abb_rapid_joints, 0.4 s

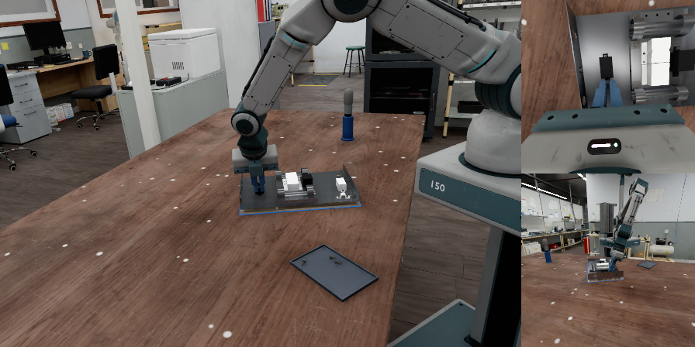R joints 23 54 -29 98 9 31 72, 400 -432 46, -19 -26 -95, -86 51 3, 6. Torso joints 524. Base. Camera 864 394 497, -45 -80 -40, -85 52 -7
MoveAbsJ [23.4,54.0,-29.3,97.6,8.6,30.8,71.9], vmax, fine, tool0;
g_MoveTo 6.0;
Set_torso [524.5];
Set_base [0.0,0.0,0.0];

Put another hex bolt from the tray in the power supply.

MoveAbsJ [24.3,53.1,-28.2,98.8,9.4,28.6,71.3], vmax, fine, tool0;
g_MoveTo 4.1;
Set_base [0.0,-0.1,0.0];
